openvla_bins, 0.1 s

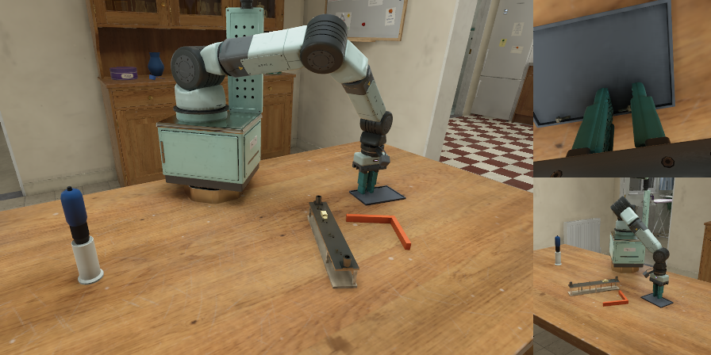R 323 37 1075, -2 92 40, -95 11 -30, 22. Camera 472, 2 -92 -40

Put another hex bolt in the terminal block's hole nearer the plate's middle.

128 128 128 128 128 128 0
